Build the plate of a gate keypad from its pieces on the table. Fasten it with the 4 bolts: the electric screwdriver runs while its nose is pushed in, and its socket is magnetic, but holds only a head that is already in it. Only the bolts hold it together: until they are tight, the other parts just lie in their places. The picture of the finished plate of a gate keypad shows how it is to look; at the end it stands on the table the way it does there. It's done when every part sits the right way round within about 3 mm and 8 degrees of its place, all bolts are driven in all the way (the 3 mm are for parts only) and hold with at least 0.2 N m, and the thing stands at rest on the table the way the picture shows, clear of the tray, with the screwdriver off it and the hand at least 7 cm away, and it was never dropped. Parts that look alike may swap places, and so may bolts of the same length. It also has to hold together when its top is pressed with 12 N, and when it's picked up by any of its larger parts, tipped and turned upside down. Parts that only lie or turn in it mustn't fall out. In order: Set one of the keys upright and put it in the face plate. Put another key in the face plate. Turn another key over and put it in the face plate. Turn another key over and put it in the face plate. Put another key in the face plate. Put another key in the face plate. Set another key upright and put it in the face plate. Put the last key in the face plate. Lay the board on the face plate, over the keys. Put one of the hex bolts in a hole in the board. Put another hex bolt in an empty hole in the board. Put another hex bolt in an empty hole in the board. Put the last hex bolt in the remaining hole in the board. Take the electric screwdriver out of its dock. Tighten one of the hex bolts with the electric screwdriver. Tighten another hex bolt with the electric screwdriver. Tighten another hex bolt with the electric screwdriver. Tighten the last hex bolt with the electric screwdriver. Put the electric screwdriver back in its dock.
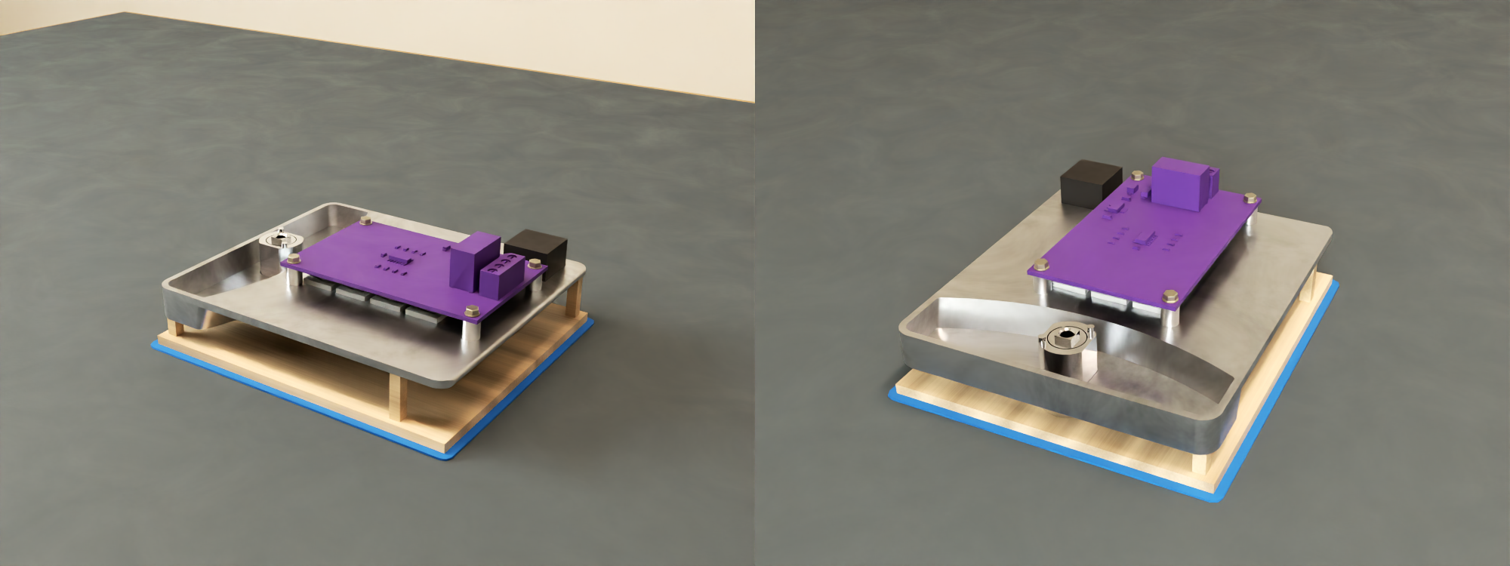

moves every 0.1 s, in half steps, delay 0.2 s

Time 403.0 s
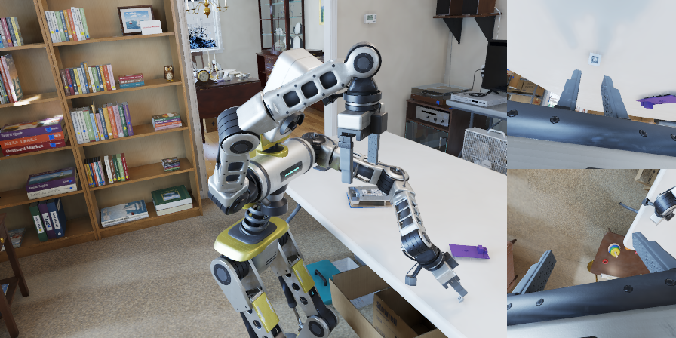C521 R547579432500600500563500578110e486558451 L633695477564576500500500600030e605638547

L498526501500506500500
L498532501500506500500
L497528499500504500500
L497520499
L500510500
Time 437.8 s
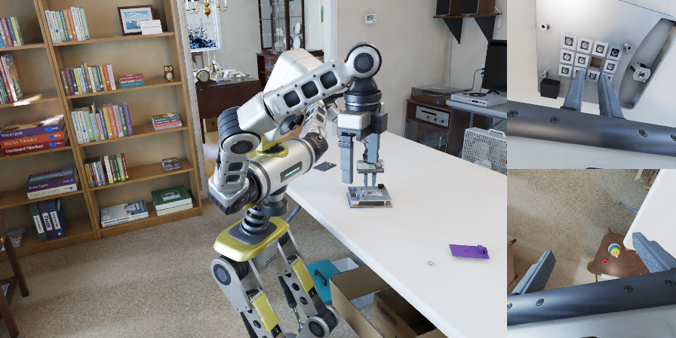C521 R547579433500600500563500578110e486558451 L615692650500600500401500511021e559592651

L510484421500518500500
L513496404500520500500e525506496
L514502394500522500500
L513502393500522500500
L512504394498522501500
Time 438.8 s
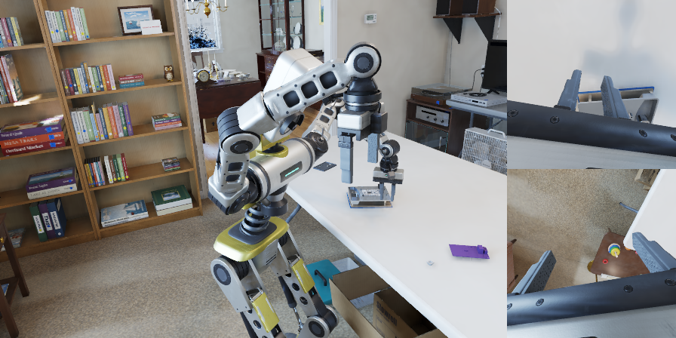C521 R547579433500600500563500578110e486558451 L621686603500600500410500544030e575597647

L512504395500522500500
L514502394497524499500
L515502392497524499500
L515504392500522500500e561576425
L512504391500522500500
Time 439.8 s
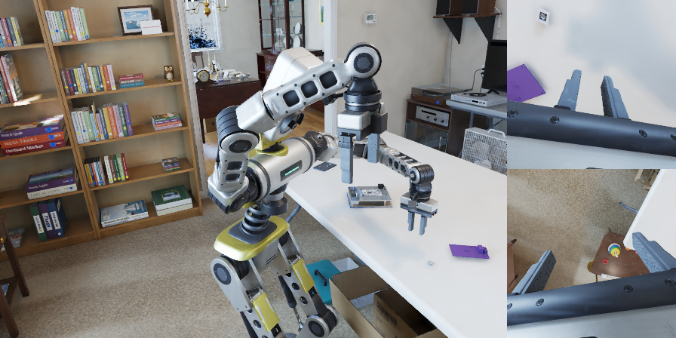C521 R547579432501600500563500578110e486557451 L628689544499600500437500578030e608635613

L508518431500516500500
L506524454500510500500
L504522476
L500518491
hold
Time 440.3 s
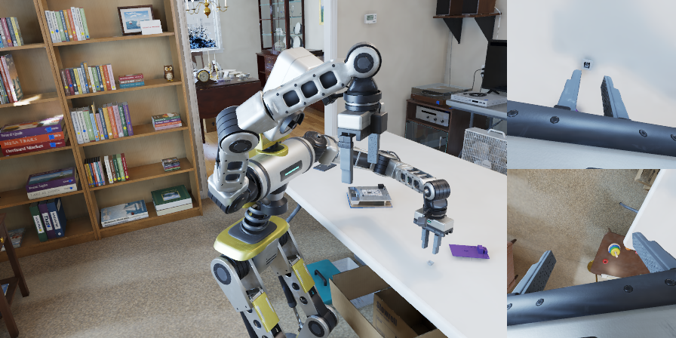C521 R547579432501600500563500578110e486557451 L630693522499600500450499587030e612642592

L500504500
hold
hold
hold
hold
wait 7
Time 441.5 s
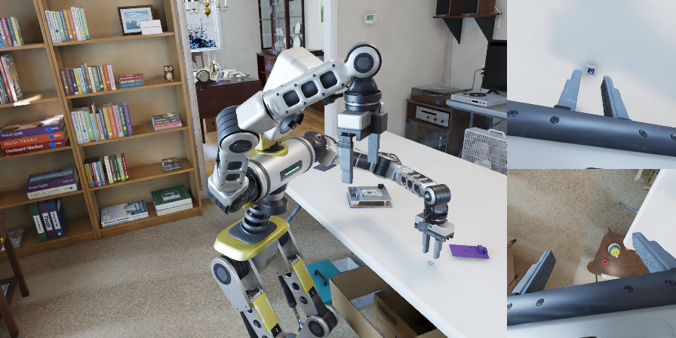C521 R547579432500600500563500578110e486557451 L630695521500600500451500587030e611643591

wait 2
L500508500
L502518499500498500500
L502528499500496500500
L502532499
L500526500500498500500
L500516500
L500506500
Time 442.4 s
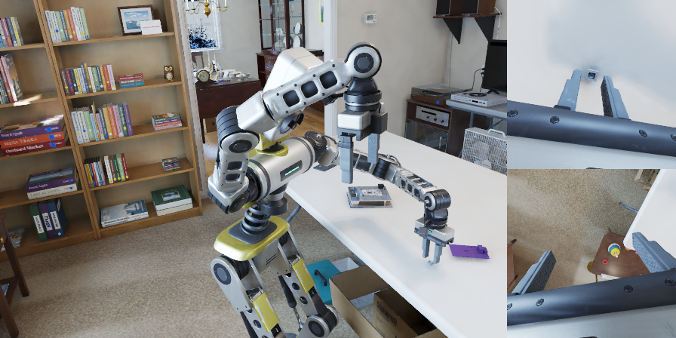C521 R547579432501600500563500578110e486557451 L631701521500600500449500586030e611644590

L500502500
L500500500500500500484
hold
hold
hold
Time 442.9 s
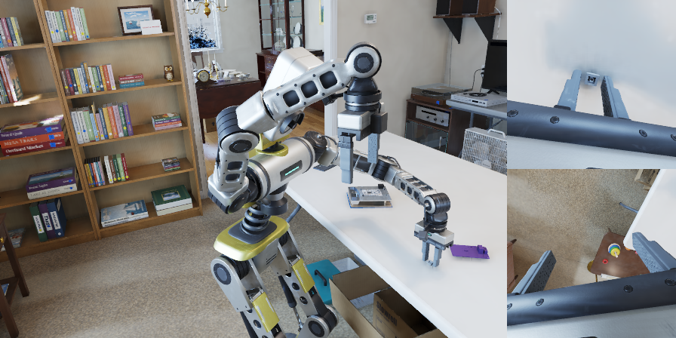C521 R547579432501600500563500578110e486557451 L631703521500600500449500586022e610645590

hold
L500500500500500500496
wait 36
L500498500
L500492500
L500482500
L501466502
L501452506500496500500
L497450521500488500500
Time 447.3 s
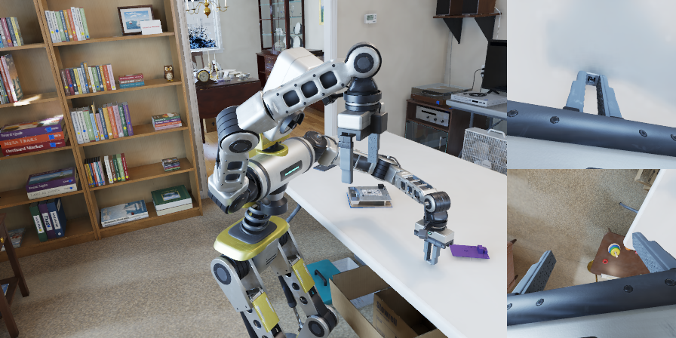C521 R547579432500600500563500578110e486557451 L631701521500600500449500586017e611645591

L495456538500478500500
L489472564500462500500
L485488586501450502500
L485494599501444502500
L488496605500440500500
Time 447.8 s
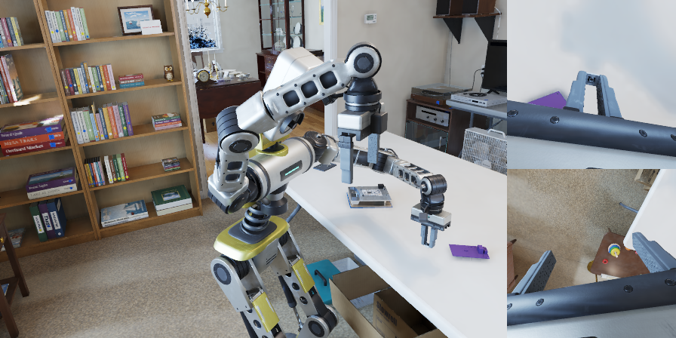C521 R547579432500600500563499578110e486557451 L629690530501600500434501575017e611640600

L486498606500440500500
L483498605500440500500
L483498605500440500500
L486498606501438502500
L488498605501438502500
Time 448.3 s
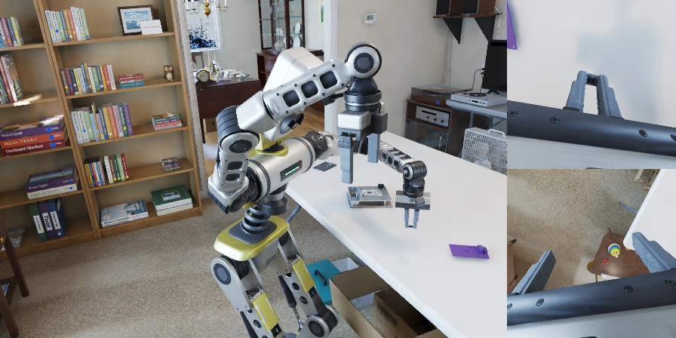C521 R547579432500600500563499578110e486557451 L625689558501600500404501529017e601628626

L489498604500440500500e438416551
L487498603500440500500
L485498604500440500500
L485498604500440500500
L488496605500440500500
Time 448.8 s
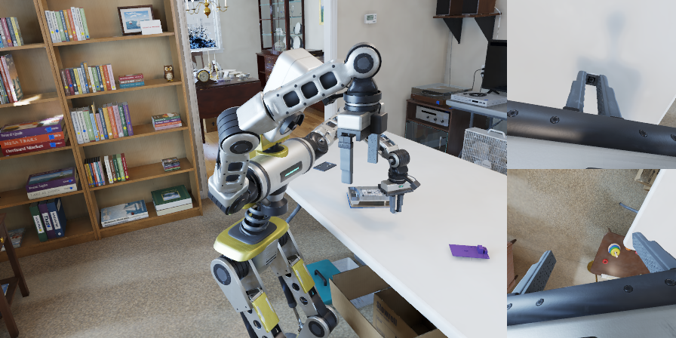C521 R547579432500600500563499578110e486558451 L622688587501600500404501471017e585605643

L488496605500440500500e442454513
L488496605500440500500
L487498603500440500500
L487498603500440500500
L487498600502442499500
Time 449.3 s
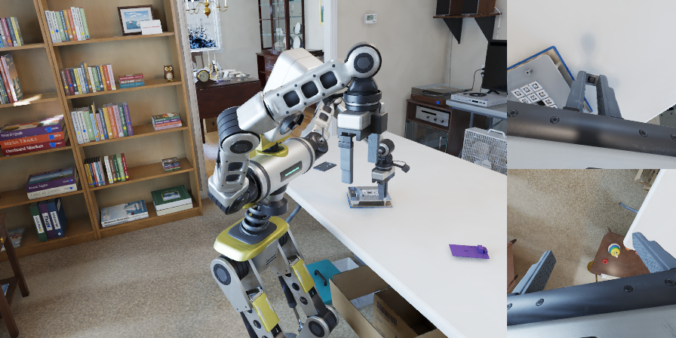C521 R547579433500600500563500578110e486558451 L618687616501600500436500423017e568590647

L487502594502448499500
L490510574500460500500
L497516553500470500500
L498518528501484502500
L498516510
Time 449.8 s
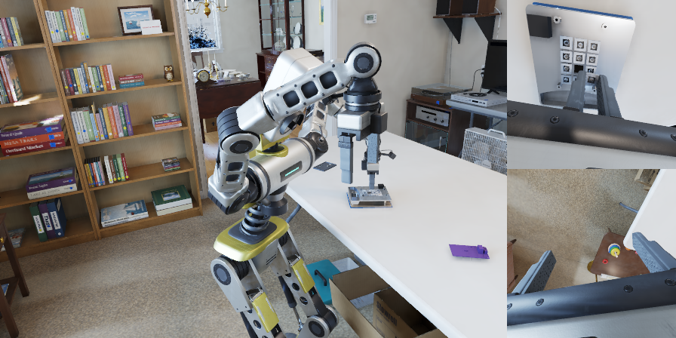C521 R547579432501600500563499578110e486558451 L615688641501600500482500402017e560585648

L501508502500500500500
hold
hold
hold
hold
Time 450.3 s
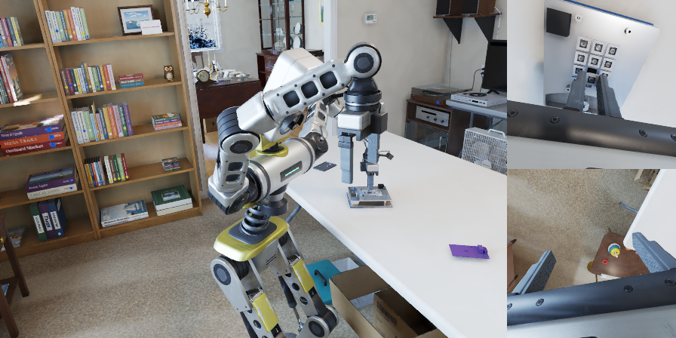C521 R547579432500600500563500578110e486558451 L615691645501600500489500401017e562587648

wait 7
L500502500
L498508501
L498514501e500512504
L498518501
L498518501
L500514500
L502508499
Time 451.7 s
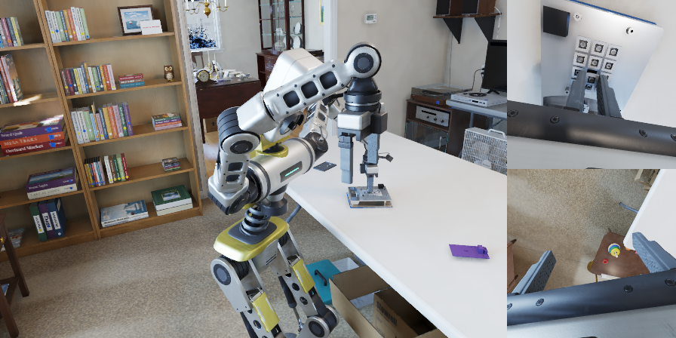C521 R547579432501600500563500578110e486558451 L614694645501600500489500401017e562589649

hold
hold
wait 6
L500500500500500500515
L500500500500500500504
hold
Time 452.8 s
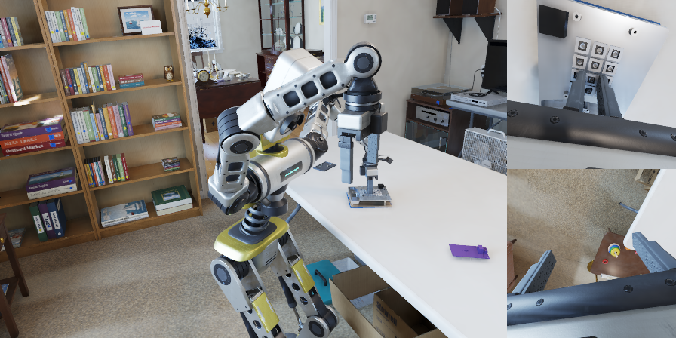C521 R547579432500600500563500578110e486558451 L615696645501600500489500401017e563590649

hold
hold
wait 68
L500496500
L498488501
L499476498500502500500
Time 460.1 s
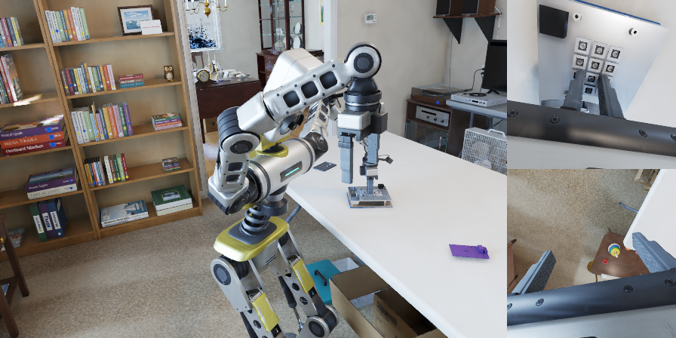C521 R547579432500600500563500578110e486558451 L614696645501600500489500401021e563590649

L502462495500504500500
L505458484500514500500
L513464464500528500500
L527476446500544500540
L537492430500560500540
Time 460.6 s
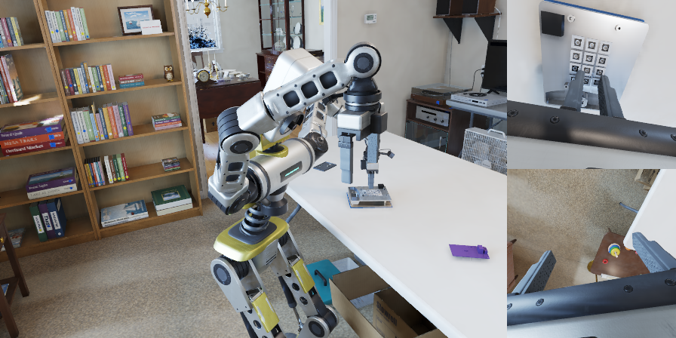C521 R547579432501600500563500578110e486558451 L615687643501600500481500402021e560586648

L541500421500570500540
L542500414500572500536
L541500412500574500500e550542497
L542502414500574500500
L544502413500572500500
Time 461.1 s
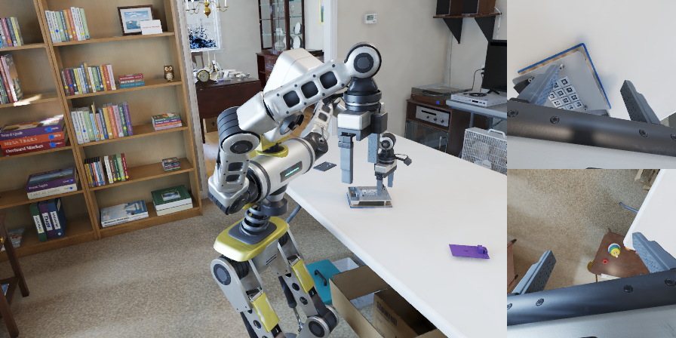C521 R547579432500600500563500578110e486558451 L625685622501600500428500430090e568590647

L542504414500572500500
L541504412500574500500
L541504412500574500500
L541504412500572500500
L543504411499572498500
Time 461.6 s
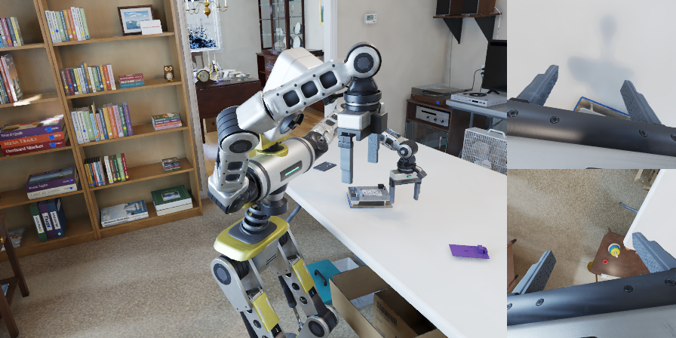C521 R547579432501600500563500578110e486558451 L637686598500600500400500494090e584605643

L543504411499574498500
L541502412500574500500
L542500414500572500500
L542502414500572500500
L541502412499574498500
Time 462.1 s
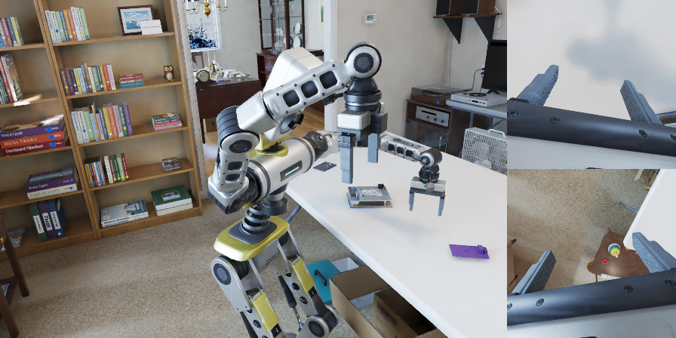C521 R547579432501600500563500578110e486558451 L648687574500600500420500560090e599624630

L540502411499574498500
L541502412501574497500
L541502412502574499500
L541504417500570500500
L537510426499564498500
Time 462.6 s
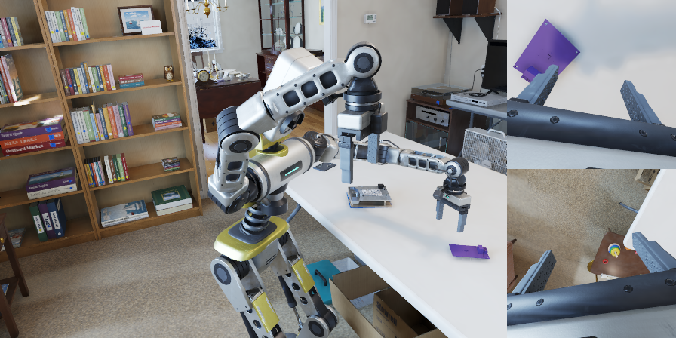C521 R547579432501600500563500578110e486558451 L660687549500600500477500597090e611635606

L529518441499552498500
L521524461499534498500
L513526478499518498500
L507522492
L502514499
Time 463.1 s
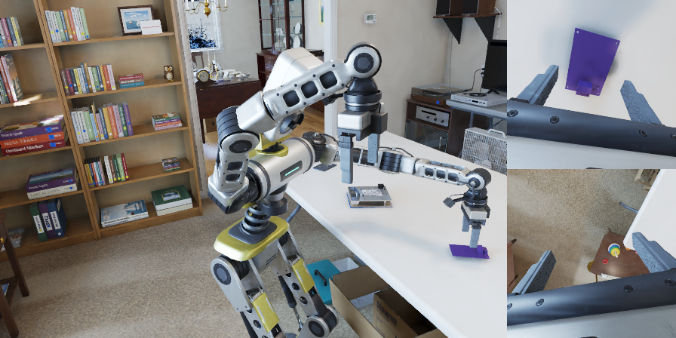C521 R547579432501600500563500578110e486558451 L667691533500600500524500597090e615635583

L498506501500500500500
L500502500
hold
L500500500
hold
hold
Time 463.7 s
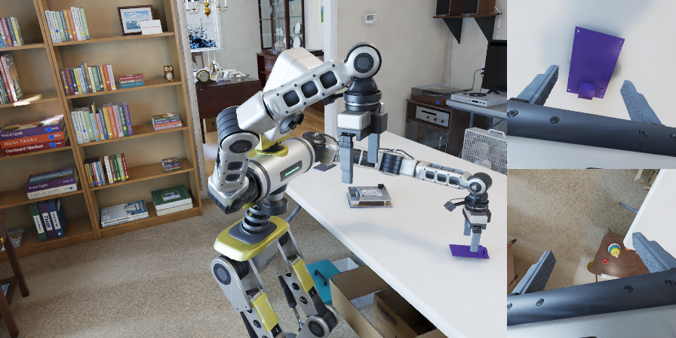C521 R547579432500600500563500578110e486558451 L668694533500600500526500597090e614636581

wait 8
L500506500
L501514497
L499528498
L500536500
L500532500
L502524499
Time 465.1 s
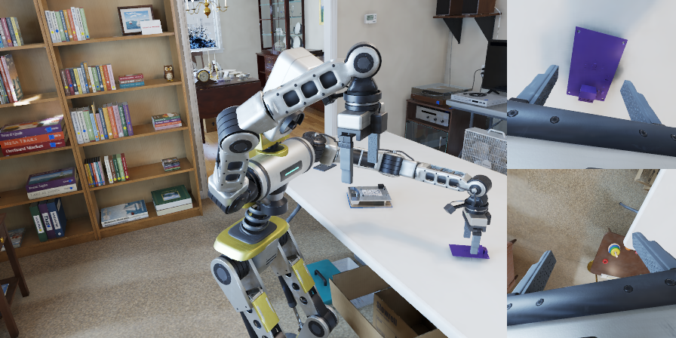C521 R547579432501600500563500578110e486558451 L668697532500600500526500597090e614637580

L500516500
L499510498
hold
L500502500
L501500502500500500477
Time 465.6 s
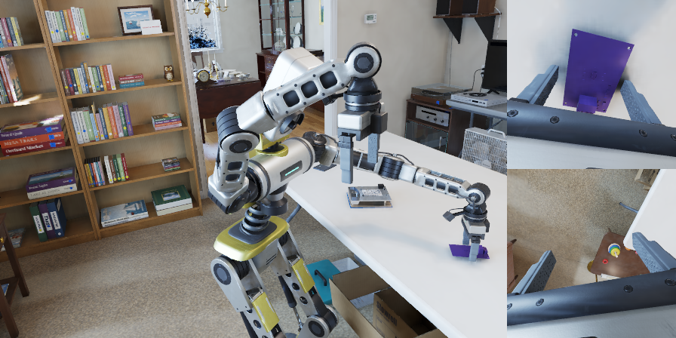C521 R547579432500600500563500578110e486558451 L668703532500600500526500597090e613639579

hold
L500500500
hold
hold
L500500500500500500495
hold
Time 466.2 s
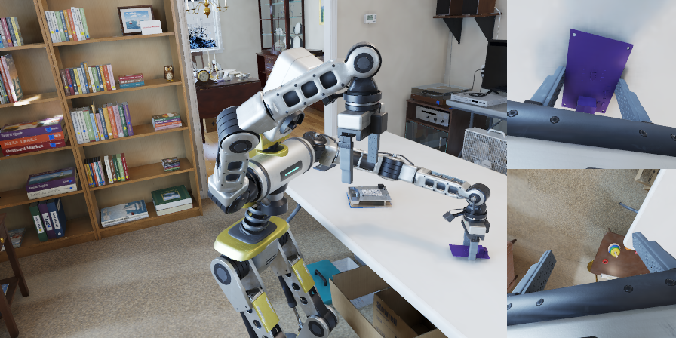C521 R547579432500600500563500578110e486558451 L668704532500600500526500597070e613640579

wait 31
L500496500
L500488500
L500474500
L499462498
L497446499
L498432501
L498428501
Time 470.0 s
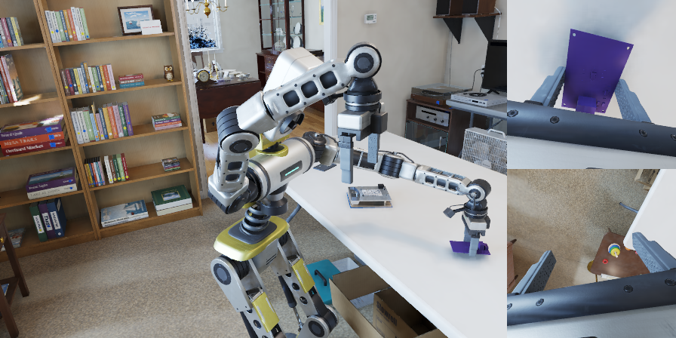C521 R547579432500600500563500578110e486558451 L668699532500600500526500597070e614638580

L498430501
L499446503
L501466502
L500484500
L500494500
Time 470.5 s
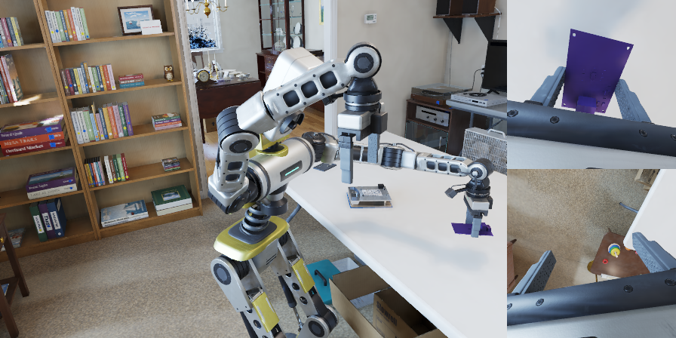C521 R547579432500600500563500578110e486558451 L667681533500600500526500597070e616631583

hold
hold
hold
hold
R497500499 L499500494 B500500493
R486500494500504500500 L498500479500504500500 B500500481
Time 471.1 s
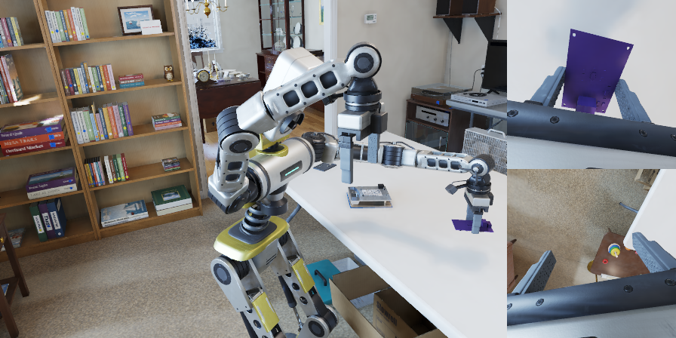C521 R547579432500600500563500578110e486558451 L667678533500600500526500597070e616630583

R469500487500508500500 L495500453500508500500 B500500466
R455500482500510500500 L491498437502510499500 B500500453
R452500484500512500500e459502498 L487498433501512497500 B500500443
R454500489500510500500 L484498441499510498500 B500500435
R464498496500508500500 L484500454500508500500 B500500430
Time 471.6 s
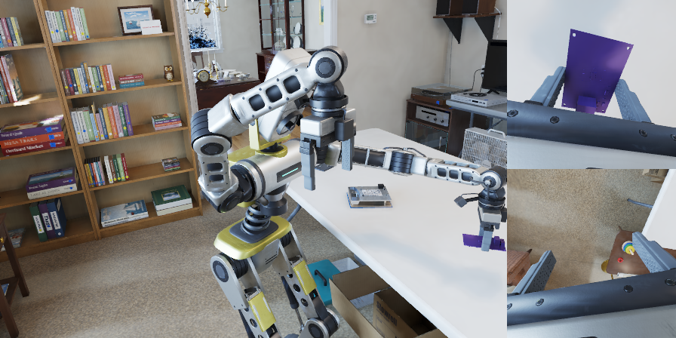C521 R526579425500600500576500566110e471558451 L662679503500600500543500590070e618629563

R474500497500506500500 L487500466500506500500 B500500428
R484500499500504500500e487498506 L490500480499504498500 B500500430
R496500502 L498500496 B500500435
R512498501500498500500 L508500512500498500500 B500500442
R523500497500494500500 L517500525500494500500 B500500452
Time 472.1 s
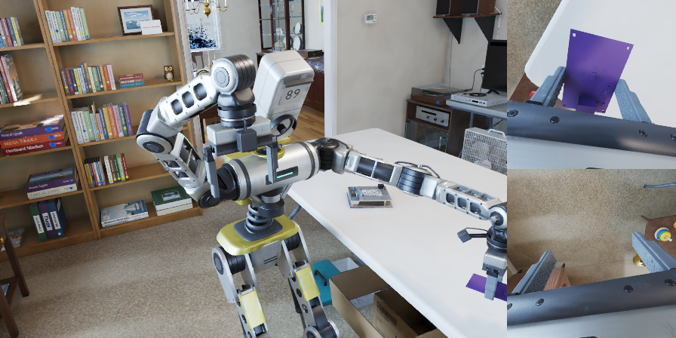C521 R485579423501600500593499538110e440558464 L639678452501600500570500572070e612628522

R531500496501492502500 L527500536498492501500 B500500465
R542500495501490502500 L537500547499490503500 B500500480
R553500494500488500500 L542500553501490502500
R550500493500490500500 L539502552500490500500
R536500496500492500500 L530502541500492500500
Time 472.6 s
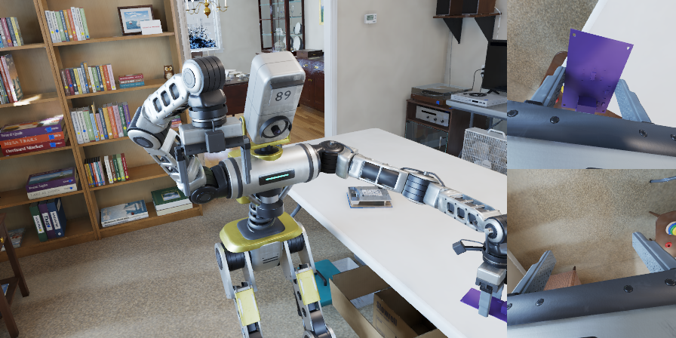C521 R476579424500600500595500531110e433558472 L632678442500600500575500567070e613629511

R519500497 L516498523500494500500
R505500497
L500500500
L501500502
hold
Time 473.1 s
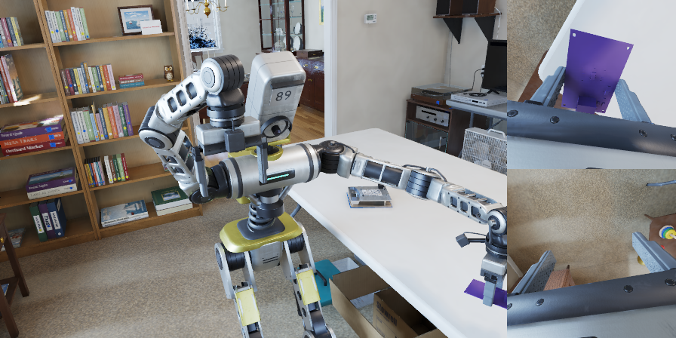C521 R483579423500600500593499536110e440558470 L638678450500600500571500571070e618630519

R500500500
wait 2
B496500500
B487500500
B476500499
R496498506 L498496501 B465500498
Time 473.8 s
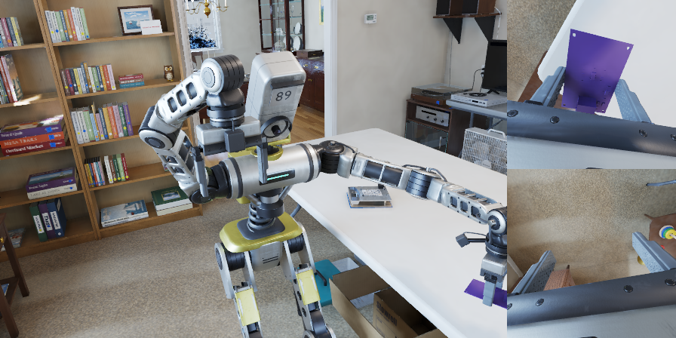C521 R483579423500600500593499536110e440558470 L638679450500600500571500571070e618630520

R496498504 L497498499 B455500498
L497498499 B447500498
B441500498
B437500498
B435500498
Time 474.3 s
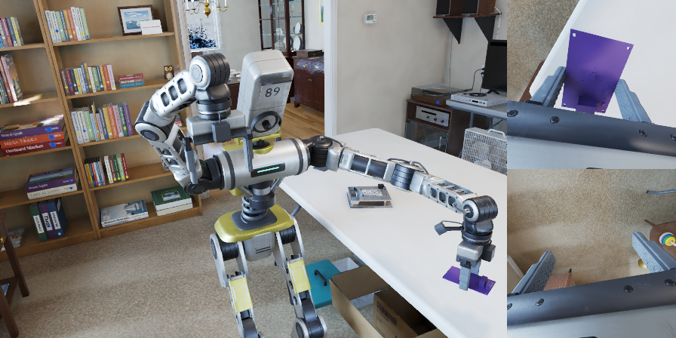C521 R475579443500600500594500535110e432558490 L629679468500600500571500570070e610630538

B436500497
L499500498 B438500497
B442500498
L500500500 B448500499
L503500501 B457501499
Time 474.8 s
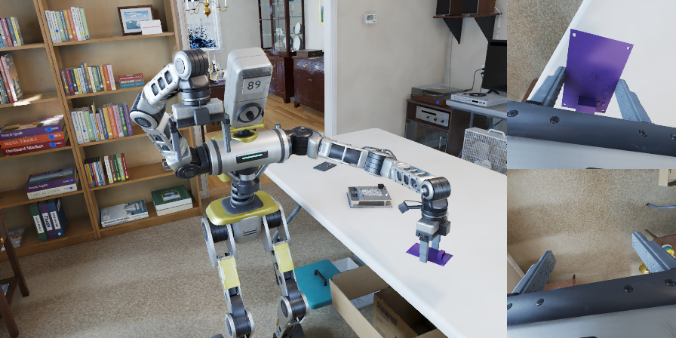C521 R461579476501600500594499534110e419558523 L616678500500600500572500570070e598630569

B466501498
R503502496 B476500499
B488499500
R503502496 L501502502 B497500502
R510502493500498500500 L506502508 B501500510
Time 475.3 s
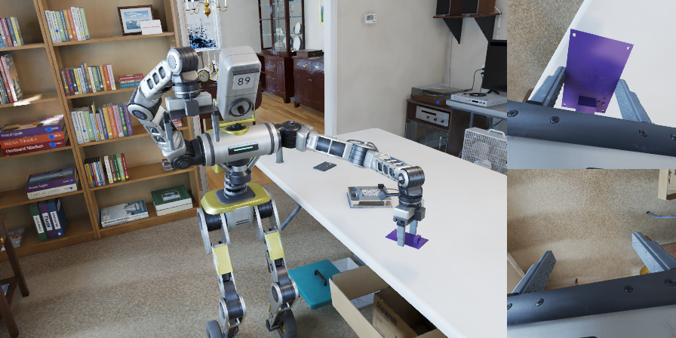C521 R453579498501600500594500534110e411558545 L608678520500600500572500569070e590630590

R523500497500496500500 L518502522500496500500 B501500521
R534498501500492500500 L526500538500492500500 B500500533
R540500500501490502500 L530500546500490500500 B499500543
R542500499500490500500e543498501 L529500548501490502500 B499500553
R538500501500492500500 L522500549501492502500 B499500560
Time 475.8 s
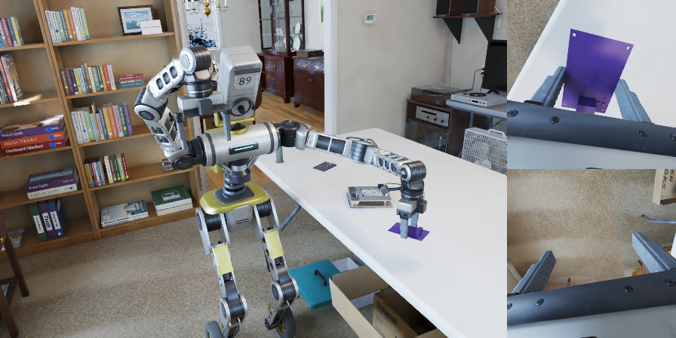C521 R465579496501600500591499542110e419558541 L617678534501600500566499575070e594630602

R533500504500492500500 L518500545500492500500 B500500567
R530500505500494500500 L513500536500492500500 B500500572
R524500504500496500500e522496509 L508500530500494500500 B500500575
R516500505498496501500 L504498525500496500500 B500500577
R509500504499496498500 L502498517 B500500577
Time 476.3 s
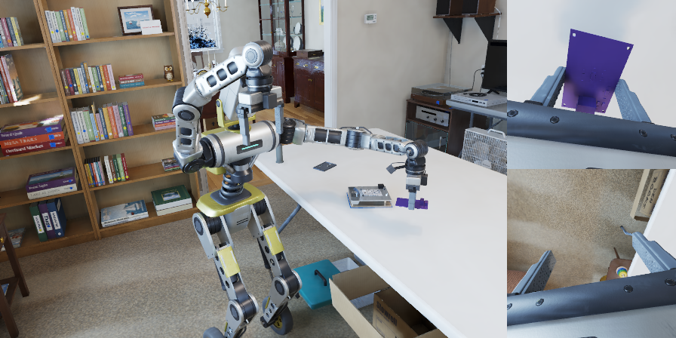C521 R504579501500600501573499568110e450559533 L637679584500600500538500592070e596630643

R505500502 B500500576
R499500498 L499500498 B500500572
R492500497500502500500 L500500491500502500500 B500500567
R487500491500504500500 L501500479500504500500 B500500560
R482500487500506500500 L504498469500504500500 B500500553
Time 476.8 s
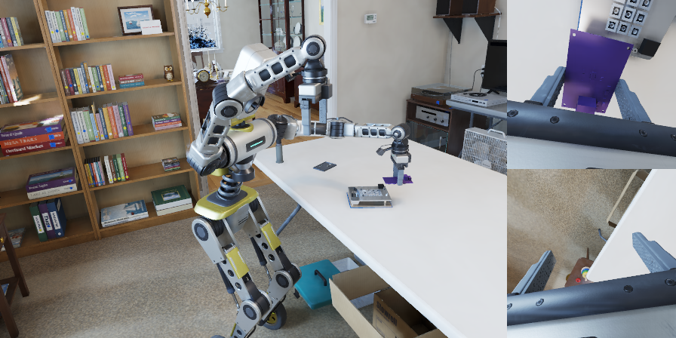C521 R539579517500600501548499588110e477558533 L640678637500600500508500600070e583629681

R478500482500506500500 L506500463502506499500 B500500544
R474500479500508500500 L508500458502508499500 B500500534
R472500476500508500500e474504475 L511498450500508500500 B500500522
R470500472500508500500 L513498445500508500500 B500500511
R468500471500510500500 L513500445500510500500
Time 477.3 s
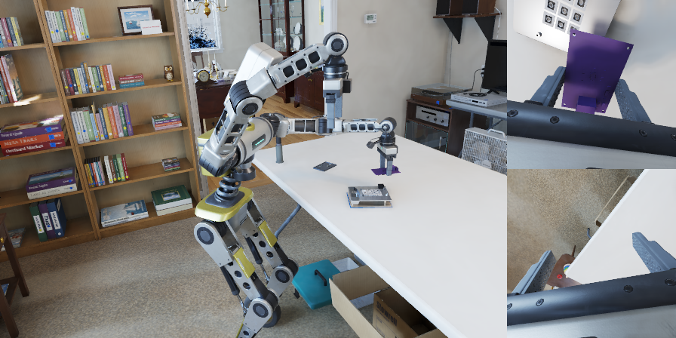C521 R553579528500600501536499593110e489557532 L636679661500600500495500600070e573630695

R470500477500508500500 L508500453500508500500
R481500485500506500500 L504500469499506498500
R492500493 L504500485
R496500497 L504500494
hold
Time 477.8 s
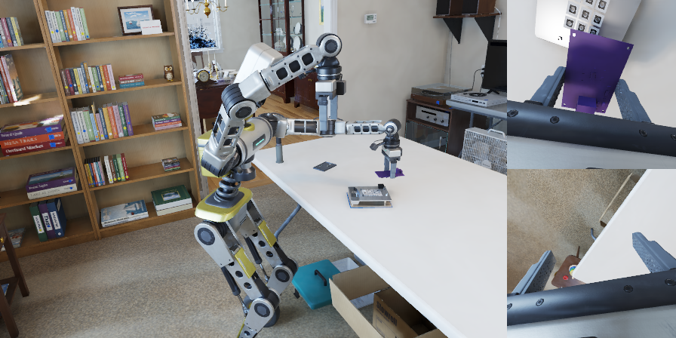C521 R547579523500600501541499591110e484558526 L638678651500600500500500600070e575630687

hold
L498500501
hold
hold
hold
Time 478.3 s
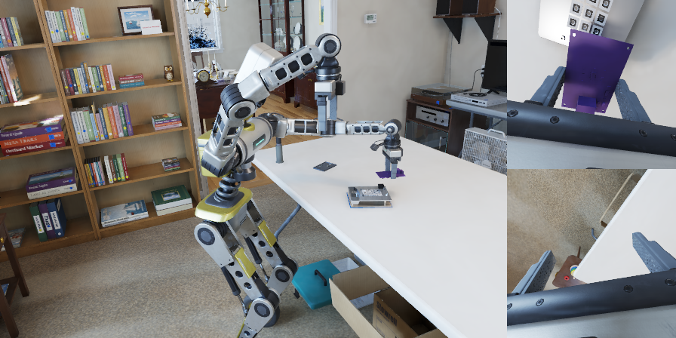C521 R547579523500600501541500591110e483558526 L638678650501600500501500600070e575630686

L499500498
L494500496
L484504495500504500500
L470510490500506500500
L456518484498508501500
L445528483499510503500
